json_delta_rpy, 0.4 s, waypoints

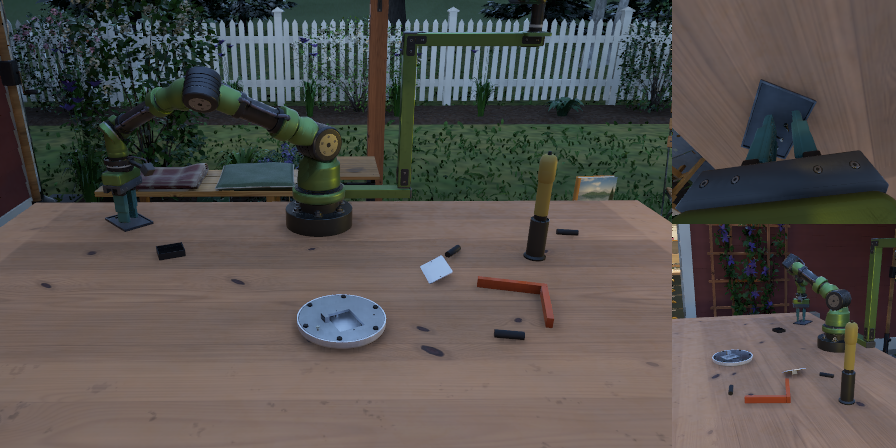R -2 -487 26, 0 0 -100, 97 -24 0, 24. Camera 1311 31 539, -92 1 -38, 1 100 0

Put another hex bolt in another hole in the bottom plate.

{"arm": {"position": {"x": 0.2, "y": -0.4, "z": -7.1}, "rotation": {"roll": 0.0, "pitch": 0.0, "yaw": 3.2}, "grip": 0.18}}
